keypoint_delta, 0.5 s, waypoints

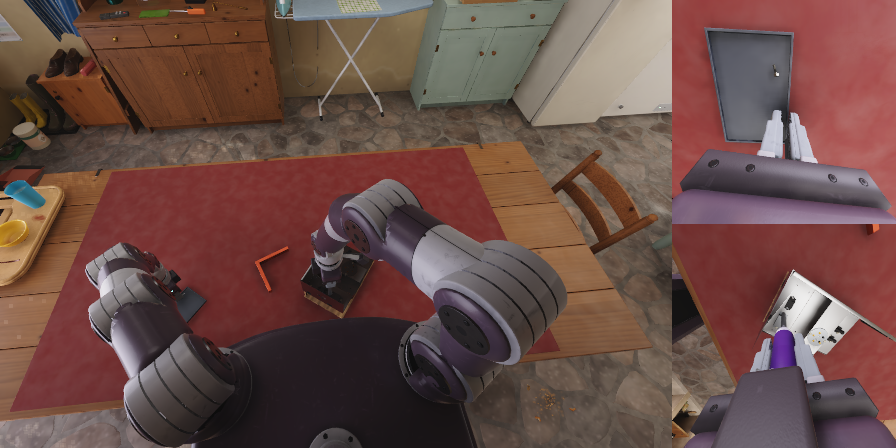R -17 791 320, 0 100 0, -17 0 98, 31. L -550 976 328, -4 100 -5, -76 1 64, 11. Base. Camera 1762, 0 84 54, 100 0 0

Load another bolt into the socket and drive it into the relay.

R500499500499501510502501490 L501508498498499501498499501 B500500500
